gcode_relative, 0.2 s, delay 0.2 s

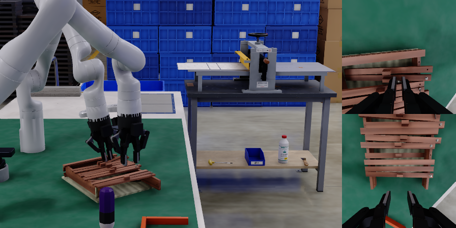R 487 -163 136, 0 0 -100, 82 57 0, 36. L 391 42 78, 16 9 -98, 85 50 18, 11. Camera 585 -1731 669, 2 97 -24, 100 -2 0

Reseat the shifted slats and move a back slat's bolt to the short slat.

T2 G91 G1 X0.3 Y-0.1 Z-3.1
